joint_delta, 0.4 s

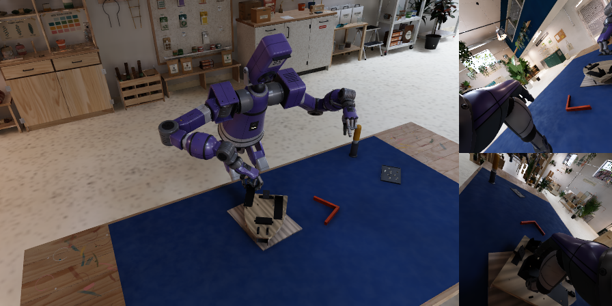R joints 85 79 -68 124 88 -49 -15, 420 -220 152, 1 0 -100, 57 82 0, 35, tips 15 23 124, 24 73 125, 6 73 125, -10 44 55. L joints 5 49 50 129 91 -68 -20, 399 341 263, 37 -21 -90, -78 45 -43, 64, tips 15 7 125, 15 -101 125, 6 -44 74, -10 -40 66. Torso joints 410. Base. Camera 1470 -758 1104, -77 33 -54, 42 91 -5

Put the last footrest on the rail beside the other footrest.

R464476480482462536480485t501513497i500494499m500494499r500500500 L500500500500500500500499t500499500i500500500m500500500r500500500
